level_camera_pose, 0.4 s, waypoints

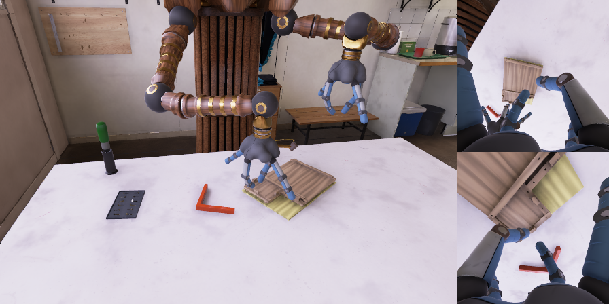R 106 554 801, -3 100 0, -72 -2 -70, 25, tips 0 -23 178, 146 0 157, 0 22 179, -146 0 158. L 413 343 965, -1 100 0, 98 1 19, 26, tips 0 23 179, 146 0 157, 0 -23 179, -146 0 158. Base. Camera 629, 1 48 88, 100 -1 0
R527639450497600500428498430025t500500500i500500500m500500500r500500500 L603586491499600500598501519026t500500500i500500500m500500500r500500500 B500500500

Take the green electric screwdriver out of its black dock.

R525639450498600501428499430025m500501500 L602585491500600500598500519026r500500501 B500418501
